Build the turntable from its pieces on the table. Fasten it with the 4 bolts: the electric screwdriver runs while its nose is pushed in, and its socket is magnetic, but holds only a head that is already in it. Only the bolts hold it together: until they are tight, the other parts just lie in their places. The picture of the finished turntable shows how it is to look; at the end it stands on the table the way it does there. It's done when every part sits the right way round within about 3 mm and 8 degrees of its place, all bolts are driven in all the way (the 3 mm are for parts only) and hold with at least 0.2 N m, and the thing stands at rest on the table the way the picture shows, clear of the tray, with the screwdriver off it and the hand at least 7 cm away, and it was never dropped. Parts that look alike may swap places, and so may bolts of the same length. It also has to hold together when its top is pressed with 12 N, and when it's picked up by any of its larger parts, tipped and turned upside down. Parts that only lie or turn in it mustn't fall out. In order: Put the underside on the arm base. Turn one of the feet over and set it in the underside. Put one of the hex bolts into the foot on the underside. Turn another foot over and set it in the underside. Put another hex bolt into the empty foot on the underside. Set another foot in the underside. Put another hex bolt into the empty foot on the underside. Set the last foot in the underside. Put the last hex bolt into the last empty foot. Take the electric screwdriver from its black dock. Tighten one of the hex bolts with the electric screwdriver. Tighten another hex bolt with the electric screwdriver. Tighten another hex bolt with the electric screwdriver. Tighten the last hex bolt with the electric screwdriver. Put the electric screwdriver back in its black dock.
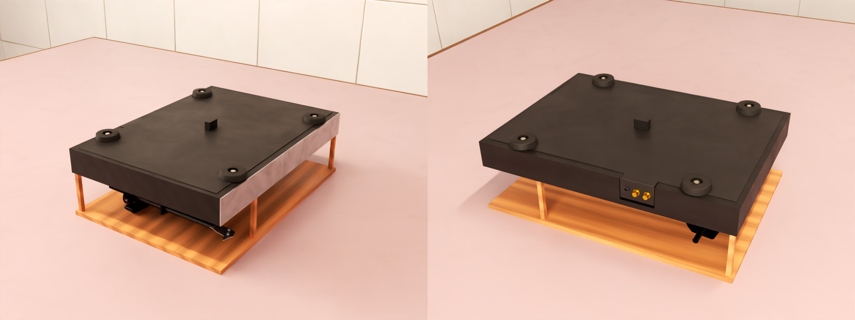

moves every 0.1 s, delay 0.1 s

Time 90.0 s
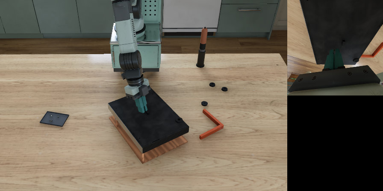C540 R506721491518597483568500573006e485598547

R554498495506491508500
R554497494506491508500
R548497494505492507500
R541499494504493507500
R530503495503495505500
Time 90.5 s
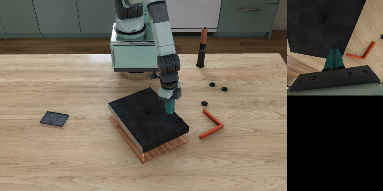C540 R534720488506600496556500583006e512605546

R519508497502497503500
R509508498
hold
R500500500500500500500
R499500500
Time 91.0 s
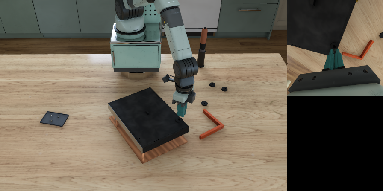C540 R544722486500600499551501586006e520611544

hold
hold
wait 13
R500502500501500502500
R500506499503500505500
R500510498505500508500
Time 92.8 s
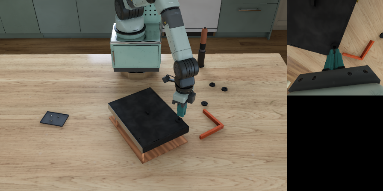C540 R544723486498600501551500586006e520611544

R499511498506500510500
R499511499506500510500
R499509499504500508500
R500506500503500505500
hold
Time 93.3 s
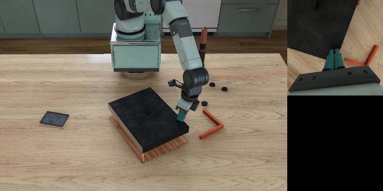C540 R543728486483598510551501586006e527622541

R500501500
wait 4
R501500501
R501500501500500499500
R501501500
R500501500
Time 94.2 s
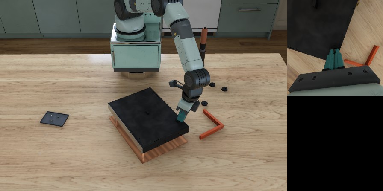C540 R543728486483598510551500586006e528623541

hold
R500501500
R500502500
hold
R500500500
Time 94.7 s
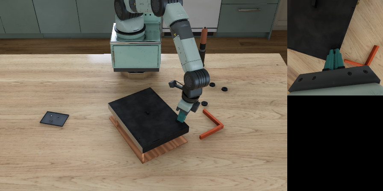C540 R544729486483598511551500586006e528624541

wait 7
R501501500
hold
hold
R501501501
R500501501
hold
R499501501
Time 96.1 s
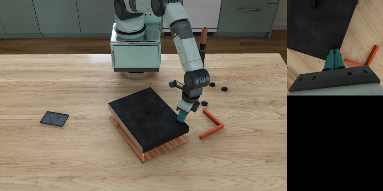C540 R544729486483598510551500586006e528624541

R499501500
R499501499
hold
R500500499
R501499499
hold
R501500500
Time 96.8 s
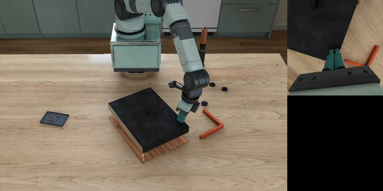C540 R543729486483598511551500586006e528624541

R501500501
R500500501
hold
hold
hold
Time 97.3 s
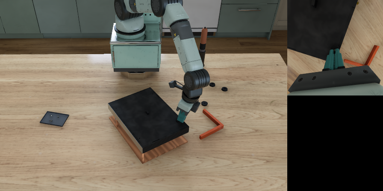C540 R544729486483598510551500586006e528624541

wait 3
Re490500495
hold
hold
R500501500
R500502500
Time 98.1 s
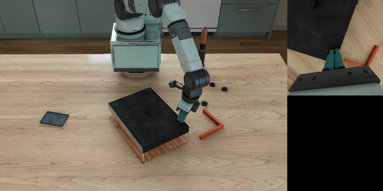C540 R544729486483598511551500586006e525624539

hold
R500501500
R500501500
R500502500
R500500500
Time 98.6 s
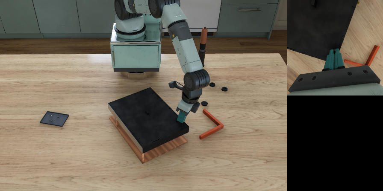C540 R544729486483598511551500586006e525624539

hold
hold
hold
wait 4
R499500500
hold
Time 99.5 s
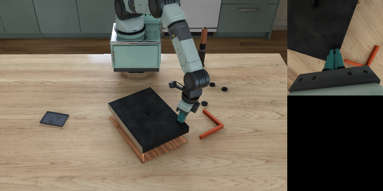C540 R544729486483598510551500586006e525624539

R499500500500500500515
R500500500500500500506
hold
hold
hold
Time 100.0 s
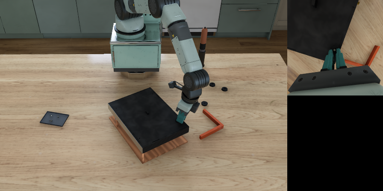C540 R543729486483598510551500586012e525624539

hold
hold
hold
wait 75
R500494501499500499500
R500486502498500497504
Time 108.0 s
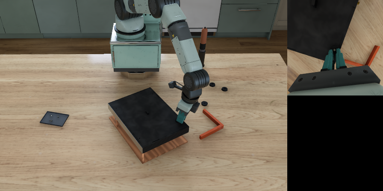C540 R543729486483598510551500586012e525624539

R502481505496500492500
R505480509493500487507
R513485518493500488500
R521492527496500494508
R526497535498500498500
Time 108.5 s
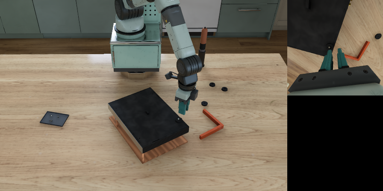C540 R547721492499600501551500586026e519610545

R526498542499500499508
R528499546
R529500544500500499506
R531506542499500497500
R532513539498500495503
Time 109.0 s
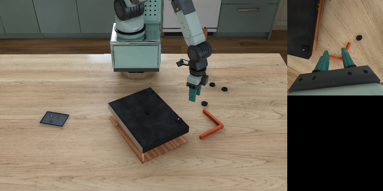C540 R562720514501600499551500586041e527602556

R528518532497500494500
R524520526496500493500
R519521522494500491500
R515523519494500489500
R512525516493500488500
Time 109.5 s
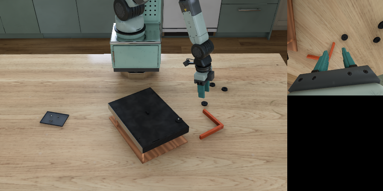C540 R575731529515599491551500586044e535602562

R510527514493500488505
R509528512493500488500
R507528510493500488497
R506524509494500489500
R504517506495500492500
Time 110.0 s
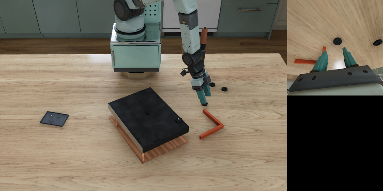C540 R580745536535591479551500586049e539611556

R503509503497500496507
hold
R500500500
R500500500
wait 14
R500501500499500499500
R500502501497500495500
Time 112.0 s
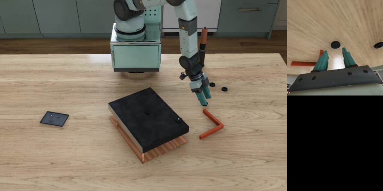C540 R581749537540588476551500586046e541617554

R500502502496500492500
R500503503495500492500
R500503503495500492500
R501503503495499492500
R500504501496500492500
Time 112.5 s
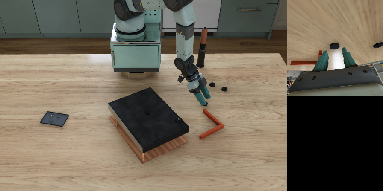C540 R581750538550581470551500586046e540621550

R500504500496500493500
R499504500497500494500
R499505501497500495500
R500504500497500496500
hold
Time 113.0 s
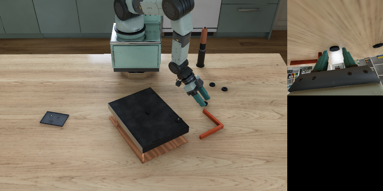C540 R581752539560572465551500586046e540629546

R500501499
hold
R500502500
hold
R500501501
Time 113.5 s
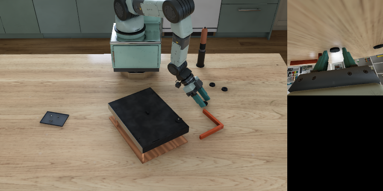C540 R581753538561571464551500586046e540631545

R500500500
hold
hold
hold
hold
R500500500500500500483
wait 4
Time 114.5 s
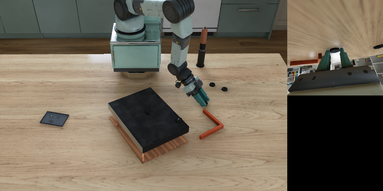C540 R581753539561571464551500586031e540631545

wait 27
R500493499
R499484497501501501500
R498476492502503503500
R496471485504504506500
R494477476506506510500
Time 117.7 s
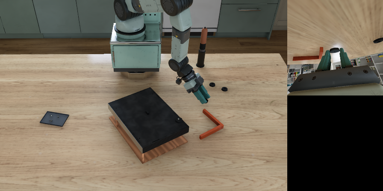C540 R580746536558573464553500585031e538624547

R493487467508509513500
R492495460511512515500
R490498456514513516500
R489500452516514516500
R488501452517514516500
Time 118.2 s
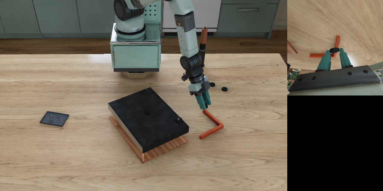C540 R576740516531591472568500573031e534611553

R488502454517513515500
R489505458516512513500
R490511466513510511500
R492517473510508508500
R495518483506505505500
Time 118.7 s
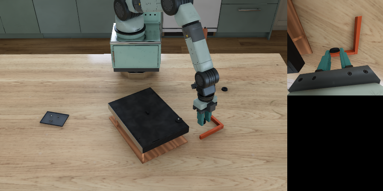C540 R570744494504600495583500556031e538625547

R496517490504503503500
R498512495
R499505498
R500501500
hold
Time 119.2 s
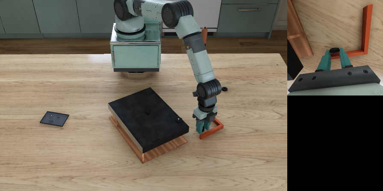C540 R569750490500600500585500553031e539636543

hold
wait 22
R501500498
R504499494
R506499490
R507500488
